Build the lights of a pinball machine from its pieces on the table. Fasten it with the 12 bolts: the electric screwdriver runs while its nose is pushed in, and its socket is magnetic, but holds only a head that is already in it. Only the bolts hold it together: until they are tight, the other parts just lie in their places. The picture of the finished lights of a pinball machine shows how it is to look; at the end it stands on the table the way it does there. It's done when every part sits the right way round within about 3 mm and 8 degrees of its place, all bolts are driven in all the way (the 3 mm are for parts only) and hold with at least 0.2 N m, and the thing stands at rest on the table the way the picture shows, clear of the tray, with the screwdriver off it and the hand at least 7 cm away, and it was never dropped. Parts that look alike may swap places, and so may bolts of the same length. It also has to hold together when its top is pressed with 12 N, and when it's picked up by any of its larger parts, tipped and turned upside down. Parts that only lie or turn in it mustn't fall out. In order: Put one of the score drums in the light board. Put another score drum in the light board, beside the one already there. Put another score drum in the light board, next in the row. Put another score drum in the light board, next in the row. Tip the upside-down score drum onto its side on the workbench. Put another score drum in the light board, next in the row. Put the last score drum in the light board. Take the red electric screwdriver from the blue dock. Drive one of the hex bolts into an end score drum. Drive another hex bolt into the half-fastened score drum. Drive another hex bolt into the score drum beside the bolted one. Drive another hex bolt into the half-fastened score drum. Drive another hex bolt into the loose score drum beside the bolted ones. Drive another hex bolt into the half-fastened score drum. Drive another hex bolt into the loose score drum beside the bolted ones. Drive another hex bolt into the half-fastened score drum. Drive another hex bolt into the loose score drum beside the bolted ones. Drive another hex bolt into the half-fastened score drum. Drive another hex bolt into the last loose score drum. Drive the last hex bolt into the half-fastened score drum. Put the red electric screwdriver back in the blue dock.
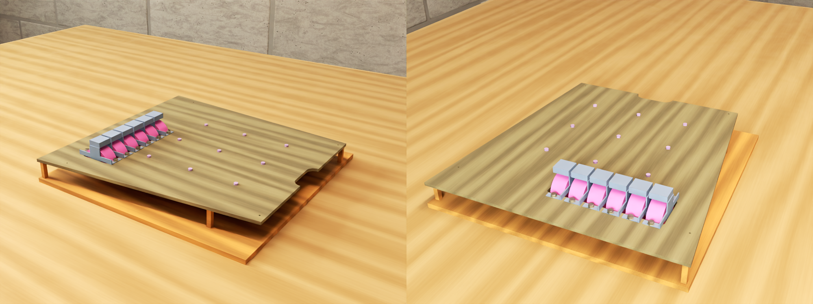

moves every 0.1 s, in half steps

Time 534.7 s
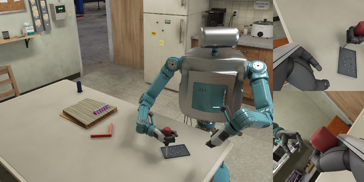C525 R551691507600502501501510401000t535564603i520538567m505538566e512686602 L586682486490568573566450556014t515474624i515432625m507456574e660662506

R511496514488496510500t499502499
R520502523481492517500
R526510532475490522500t499502498
R526516536472490525500
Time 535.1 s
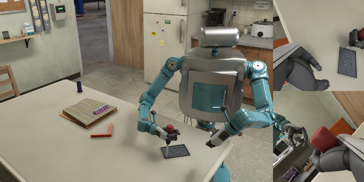C525 R554692511599513505505498400000t535564603i520538567m505538566e512686605 L586682486490568573566450556014t515474624i515432625m507456574e660662506

R525522538472490527500e501502528
R524524536474490527500t499502498
R522528535474490527500i502509491
R522530533472490525500
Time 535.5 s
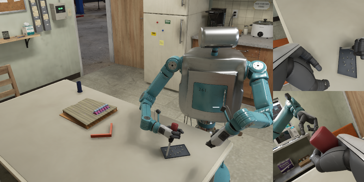C525 R560698519594533507514480403000t534565601i520538567m505538566e513687610 L586682486490568573566450556014t515474624i515432625m507456574e660662506

R518532532472490525500t499502499m501508492
R515532528474490527500t499501500
R513534528474492527500t500501500
R511538527474490527500
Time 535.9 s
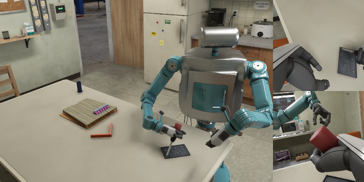C525 R563706526585552504526465410000t535565602i520538567m506538566e515688615 L586682486490568573566450556014t515474624i515432625m507456574e660662506

R508540525474490527500t500501500
R508540523472490527500
R506540521472490527500
R503536518478492524500i501509491m500508493
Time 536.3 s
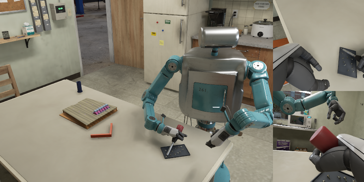C525 R564716531574568498540454420000t535564603i520538567m506538566e517689620 L586682486490568573566450556014t515474624i515432625m507456574e660662506

R500528512483494517500
R497520507490496510500
R496510501
R498504498498500502500
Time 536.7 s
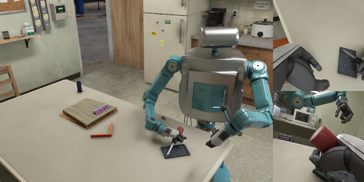C525 R564721532568573494546451426000t535564603i520538567m506538566e518689621 L586682486490568573566450556014t515474624i515432625m507456574e660662506

Rt499502499
R500500500500500502500m499508493
R500498500
Rt499502498
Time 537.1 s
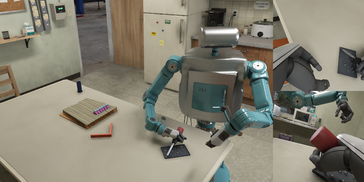C525 R564721532568573494546452426000t535564603i520538567m505538566e518689621 L586682486490568573566450556014t515474624i515432625m507456574e660662506

hold
Rt499503498
hold
Rm501508492
hold
hold
hold
Rt499501499
Rt500501500
hold
hold
hold
hold
Rt499502498
hold
Rm500508493
Rt499502499
hold
hold
Rt499503498
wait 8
Rt499503498
hold
Rt499503499
Rt500501500
hold
Rt500501499
hold
hold
hold
Rt499502499i501509491
hold
Rm499508492
hold
Rt499502498
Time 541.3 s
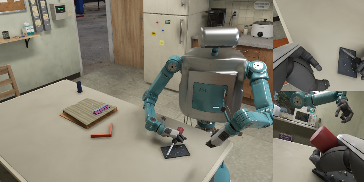C525 R564721532568573494546452426000t534565602i520538567m505538566e518689621 L586682486490568573566450556014t515474624i515432625m507456574e660662506

hold
Rt499503498
Rm501508492
hold
hold
hold
hold
Rm500508493
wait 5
Rt499503499
hold
hold
hold
hold
Rt499504497
hold
hold
Ri502509491
hold
hold
Rt500501499m501508492
R494502503500496500500
R489504508500490500500
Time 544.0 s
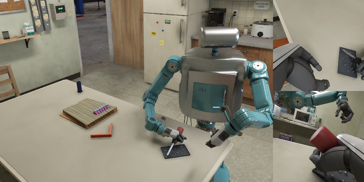C525 R563721532568573495547451426000t535565602i520538567m506538566e518689621 L586682486490568573566450556014t515474624i515432625m507456574e660662506

R485504509500488500500t500501500
R485502507500488500500
R490502504500492500500
R496502503t499501499
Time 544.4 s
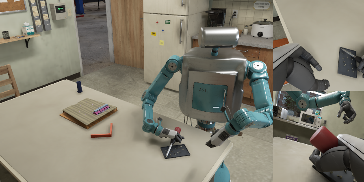C525 R561722534568573500552451430000t535564603i520538567m506538565e517689618 L586682486490568573566450556014t515474624i515432625m507456574e660662506

Ri501509490m500508493
hold
hold
hold
Rt499502499m500508493
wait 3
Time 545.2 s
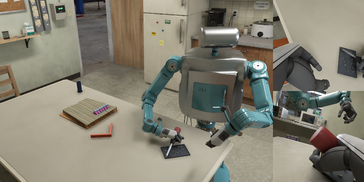C525 R561722534568573500553451430000t535564602i520538567m506538565e517689618 L586682486490568573566450556014t515474624i515432625m507456574e660662506

Rt499503498
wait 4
Rt499503498
Ri501509491m499508493
hold
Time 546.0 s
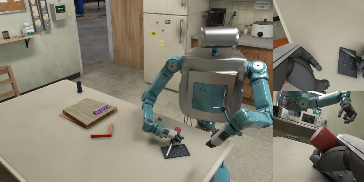C525 R561722534568573500553451430000t534565602i520538567m505538566e517689618 L586682486490568573566450556014t515474624i515432625m507456574e660662506

hold
Ri502509491m500508493
Rt499503498
Rm501508493
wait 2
Rt500502499
Rt500501500
R500498498
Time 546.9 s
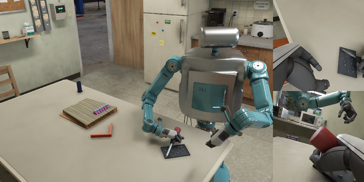C525 R561722534568573500553451431000t535565602i520538567m505538566e517689618 L586682486490568573566450556014t515474624i515432625m507456574e660662506

R499498496
R497500494
R497498494
hold
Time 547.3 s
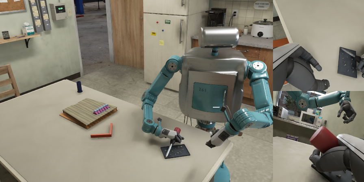C525 R560722533568573500553451430000t535564603i520538567m505538566e516689617 L586682486490568573566450556014t515474624i515432625m507456574e660662506

R498498498
R497498496
hold
hold
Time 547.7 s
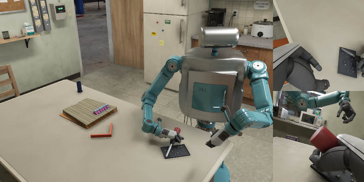C525 R560722533568573500552451430000t535564603i520538567m506538566e516689617 L586682486490568573566450556014t515474624i515432625m507456574e660662506

R498498498i501509491
R498496498
hold
hold
R498498498
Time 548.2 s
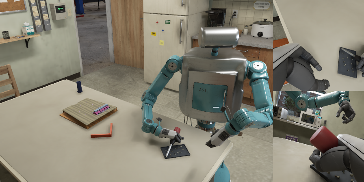C525 R560721533568573500552451430000t535564603i520538567m506538566e516689617 L586682486490568573566450556014t515474624i515432625m507456574e660662506

Rt499502498
R497500496
hold
hold
R498500498
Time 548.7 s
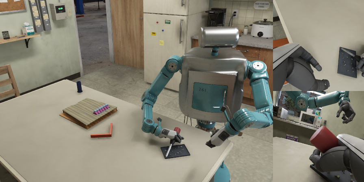C525 R560722532568573500552451430000t535565602i520538567m506538566e516689617 L586682486490568573566450556014t515474624i515432625m507456574e660662506

hold
Rt499502499
Rm500508492
hold
hold
hold
Rt499503498
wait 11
Rt499503499
hold
hold
R500498500t499502499
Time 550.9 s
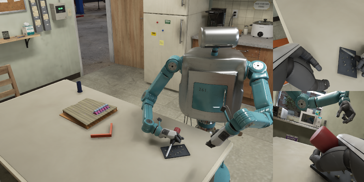C525 R560722533568573500552451430000t535565602i520538567m506538566e516689617 L586682486490568573566450556014t515474624i515432625m507456574e660662506

R500496502t500501499
R503496504
R503496508
R503496508
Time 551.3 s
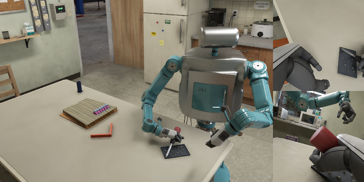C525 R561721533568573500552451430000t535564602i520538567m505538566e516689618 L586682486490568573566450556014t515474624i515432625m507456574e660662506

R503496508
R503496506e493494505
R503496504t499502498
hold
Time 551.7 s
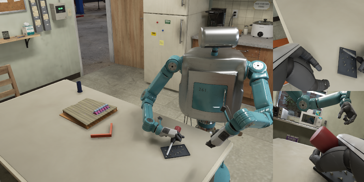C525 R561721534568573500552451430000t535565602i520538567m505538566e515688619 L586681486490568573566450556014t515474624i515432625m507456574e660662506

hold
hold
Rt499502499
hold
hold
hold
hold
Rt499503499
hold
hold
hold
hold
hold
Rt499503498
Rm500508493
hold
Rt499503497
hold
hold
hold
hold
hold
Rt499503499
hold
hold
hold
hold
hold
Ri501509490m500508492
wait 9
Rt499503497i502509491
hold
hold
Rt500501499
Rt500500501
hold
hold
hold
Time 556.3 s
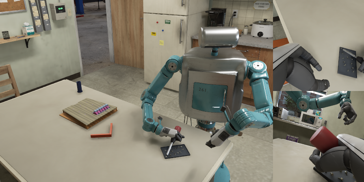C525 R561721535568573500552451430000t535565602i520538567m506538566e515688619 L586682486490568573566450556014t515474624i515432625m507456574e660662506

hold
Rt499502499
hold
Rt499502498
hold
Rt499503498
hold
hold
Rt499501499m501508493
Rt500501500
hold
Rt500501500
hold
hold
Ri501509490
Rm500508492
hold
hold
Rt499502498
Rm500508493
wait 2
R500498500500500502500t499502499
R496500503503496508500i501509491
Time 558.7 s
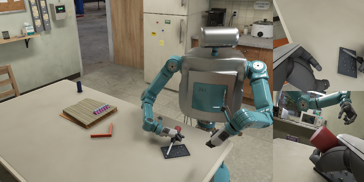C525 R561721535568573501553452430000t535565602i520538567m506538566e515688619 L586682486490568573566450556014t515474624i515432625m507456574e660662506

R491502506507488517500
R485504509512482524500m499508493
R484504511515480528500t499503499
R482502511513480530500
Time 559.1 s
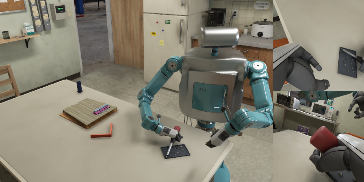C525 R558722537553583516569469434000t534565602i520538567m505538566e510684614 L586682486490568573566450556014t515474624i515432625m507456574e660662506

R482502511513480530500
R482500511515482528500t499503498
R483498509513482526500m501508492
R489498504509486519500
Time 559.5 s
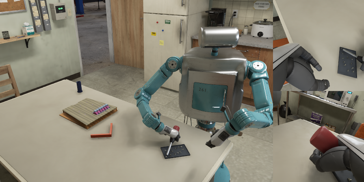C525 R554723540533589530581490443000t534565602i520538567m505538566e505680608 L586682486490568573566450556014t515474624i515432625m507456574e660662506

R494498501
hold
Rt499503497
R500498500
hold
hold
hold
Rt499503499
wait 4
Ri502509491
hold
hold
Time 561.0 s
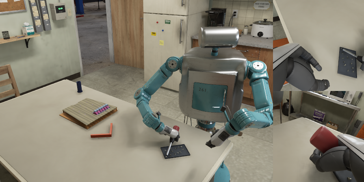C525 R553723540531590532582492443000t535565602i520538567m506538566e505680606 L586682486490568573566450556014t515474624i515432625m507456574e660662506

Rt500501499
hold
hold
Rt500501500
hold
Rt499501499
hold
hold
Rt499502499
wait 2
Ri501509490
hold
Rt499503498
hold
R500500498
R498504498498500500500
R497504496
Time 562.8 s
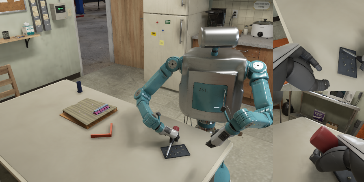C525 R553724540531590532582491443000t535565602i520538567m506538566e505680606 L586682486490568573566450556014t515474624i515432625m507456574e660662506

R499502496
R500500498
R500500500
hold
hold
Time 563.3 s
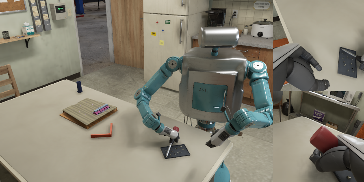C525 R553724540531590531582491444000t535565602i520538567m506538566e505680606 L586682486490568573566450556014t515474624i515432625m507456574e660662506

Rt498503498
hold
hold
hold
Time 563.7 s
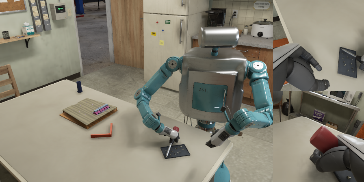C525 R553724540531590531582491444000t534565602i520538567m506538566e505680606 L586682486490568573566450556014t515474624i515432625m507456574e660662506

hold
Ri501509491
Rt499504498
hold
Rt500504498
Rm500508493
hold
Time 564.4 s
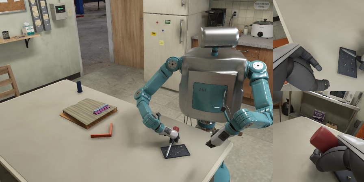C525 R553724540531590531582491444000t534565602i520538567m505538566e505680606 L586682486490568573566450556014t515474624i515432625m507456574e660662506

hold
hold
Rt499503498i502509490
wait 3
Rt500501499
Rt500500499
hold
hold
R498498498
R497498496
R497498494t499502500
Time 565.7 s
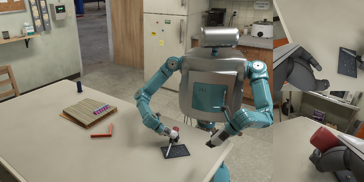C525 R552724539531590531582491444000t535564602i520538567m505538566e505680605 L586682486490568573566450556014t515474624i515432625m507456574e660662506

R497498494
R497498496t499502499
R499498496m500508492
Rt499503498
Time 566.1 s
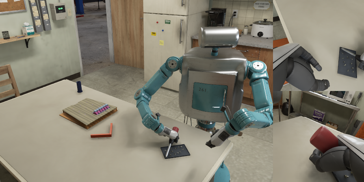C525 R552724538531590531582491444000t535565602i520538567m505538566e505680604 L586682486490568573566450556014t515474624i515432625m507456574e660662506

R500498498
hold
R498496498
R500494498
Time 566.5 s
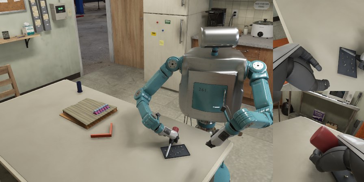C525 R552723538531590531582491444000t535565602i520538567m505538566e505680604 L586682486490568573566450556014t515474624i515432625m507456574e660662506

R500494498
R500496498500500500500i501509491
R500500498
hold
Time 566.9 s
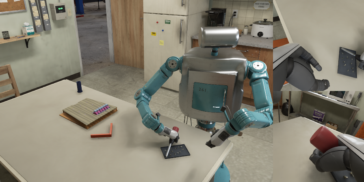C525 R552723538531590532582491443000t535565602i520538567m505538566e505680604 L586682486490568573566450556014t515474624i515432625m507456574e660662506

R498502498t498503498
hold
hold
hold
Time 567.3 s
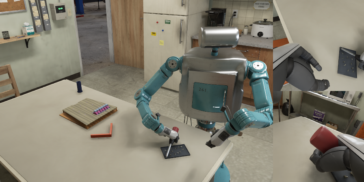C525 R552724538531590532582491444000t534565602i520538567m505538566e505680604 L586682486490568573566450556014t515474624i515432625m507456574e660662506

hold
hold
Rt500504498
hold
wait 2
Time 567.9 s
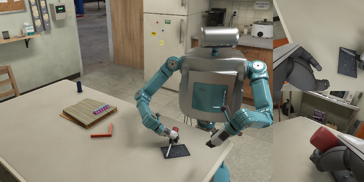C525 R552724538531590532582491444000t535565602i520538567m505538566e505680604 L586682486490568573566450556014t515474624i515432625m507456574e660662506

Rt499503497
hold
hold
hold
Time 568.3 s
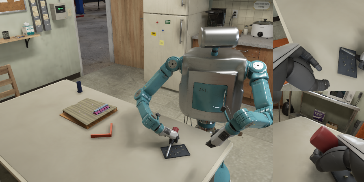C525 R552724538531590532582491444000t534566601i520538567m505538566e505680604 L586682486490568573566450556014t515474624i515432625m507456574e660662506

Rt499503498
hold
hold
hold
hold
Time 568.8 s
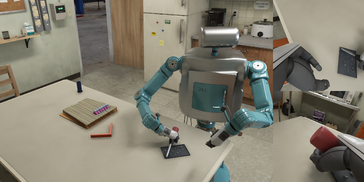C525 R552724538531590532582491444000t534566601i520538567m505538566e505680604 L586682486490568573566450556014t515474624i515432625m507456574e660662506

hold
Rm501508493
Rt499503499
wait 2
R500498500m500508492
R500498502
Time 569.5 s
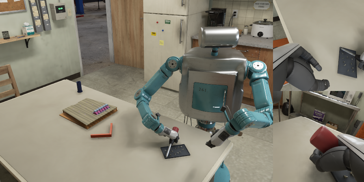C525 R552724538531590532582491444000t534565602i520538567m506538566e505680604 L586682486490568573566450556014t515474624i515432625m507456574e660662506

R503498504
R503496506
R503496508
R503494508t499503497
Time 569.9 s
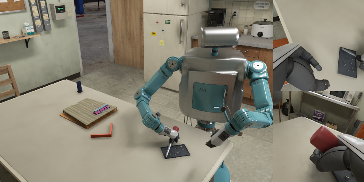C525 R552723539531590532582491443000t534565602i520538567m506538566e505680605 L586682486490568573566450556014t515474624i515432625m507456574e660662506

R503494508
R503496506
hold
hold
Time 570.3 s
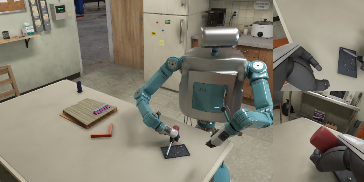C525 R553723540531590532582491443000t534565602i520538567m506538566e504680606 L586682486490568573566450556014t515474624i515432625m507456574e660662506

R500498500
hold
Rt499503499m500508492
hold
Ri502509490
hold
hold
Rt500501499
hold
hold
Rt499501499
hold
hold
hold
Rt499502499
Ri501509490
hold
hold
hold
Rt499503499
hold
hold
Rt499503498
Ri501509491
hold
Rm499508492
hold
hold
Rt499503497
Rm501508492
hold
Rt499503498
hold
hold
hold
Rt499503499
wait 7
Ri502509490
hold
Rt500503498
